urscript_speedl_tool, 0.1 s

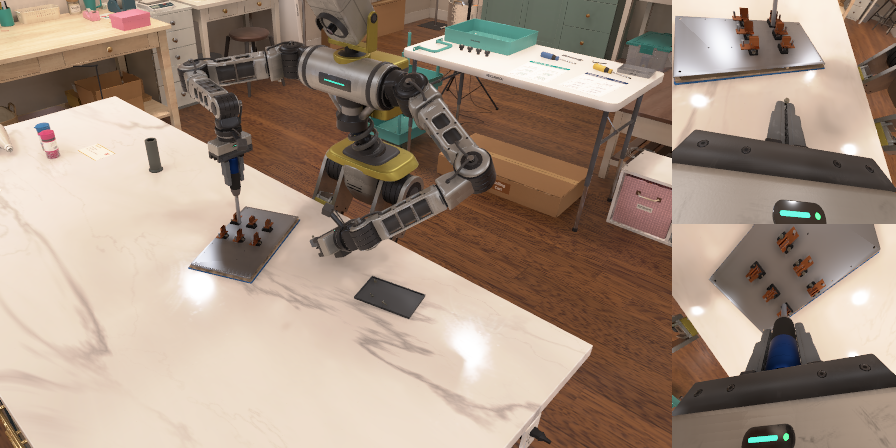R -282 759 1403, 1 100 -1, -71 0 -71, 31. L -54 861 1242, -58 53 62, 73 -1 69, 2. Base. Camera 1683, 0 54 84, 100 0 0

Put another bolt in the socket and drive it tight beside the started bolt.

speedl(in_tool([0.000, 0.000, 0.000, 0.00, 0.00, 0.00]), a=5) # right
rq_move(255) # right
speedl(in_tool([0.009, -0.004, 0.014, 0.00, 0.00, 0.00]), a=5) # left
rq_move(254) # left
set_base([0.000, 0.000, 0.00])
